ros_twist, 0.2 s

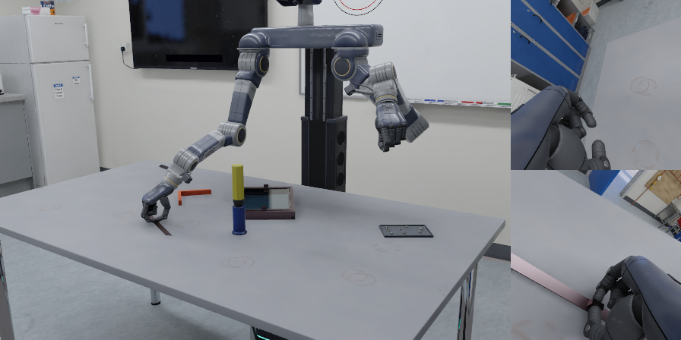R 650 -219 0, 5 -3 -100, 87 -48 6, 0, tips 18 36 106, 19 55 108, 7 44 66, -10 42 59, -22 41 54. L 420 491 281, 0 0 -100, -82 -58 0, 8, tips 17 -30 107, 18 -64 107, 6 -44 74, -10 -40 66, -22 -39 59. Base. Camera 1801 1063 602, -78 -58 -24, -59 81 -2

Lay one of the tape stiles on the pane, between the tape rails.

right_twist: {linear: {x: 0.000, y: 0.004, z: 0.047}, angular: {x: 0.00, y: 0.00, z: 0.00}}
right_gripper: {position: 0.000}
right_thumb: {thumb_x: 0.000, thumb_y: 0.000, thumb_z: 0.000}
right_index: {index_x: 0.000, index_y: 0.000, index_z: 0.000}
right_middle: {middle_x: 0.000, middle_y: 0.000, middle_z: 0.000}
right_ring: {ring_x: 0.000, ring_y: 0.000, ring_z: 0.000}
right_little: {little_x: 0.000, little_y: 0.000, little_z: 0.000}
left_twist: {linear: {x: 0.000, y: 0.000, z: 0.000}, angular: {x: 0.00, y: 0.00, z: 0.00}}
left_gripper: {position: 0.008}
left_thumb: {thumb_x: 0.000, thumb_y: 0.000, thumb_z: 0.000}
left_index: {index_x: 0.000, index_y: 0.000, index_z: 0.000}
left_middle: {middle_x: 0.000, middle_y: 0.000, middle_z: 0.000}
left_ring: {ring_x: 0.000, ring_y: 0.000, ring_z: 0.000}
left_little: {little_x: 0.000, little_y: 0.000, little_z: 0.000}
cmd_vel: {linear: {x: 0.000, y: 0.000}, angular: {z: 0.00}}
